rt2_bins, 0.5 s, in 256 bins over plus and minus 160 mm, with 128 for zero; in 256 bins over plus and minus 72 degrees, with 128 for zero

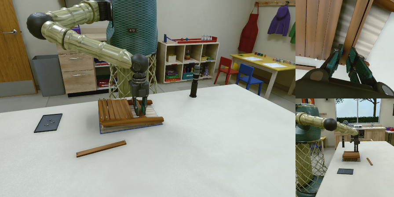R 701 33 73, -1 2 -100, -21 98 2, 20. Base. Camera 1463 4 517, -89 8 -45, 8 100 2

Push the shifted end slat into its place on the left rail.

0 128 128 128 128 128 128 255 128 128 128
